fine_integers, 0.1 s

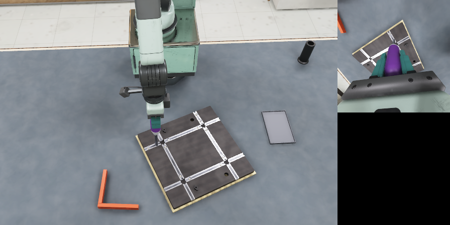R 388 -42 181, 0 0 -100, -100 -4 0, 34. Camera 1001 -31 1071, -58 3 -81, 5 100 0
38803,-4195,18094,22634,-21770,-8,3413

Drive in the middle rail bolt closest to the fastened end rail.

38715,-4186,17706,22628,-21768,24,2451
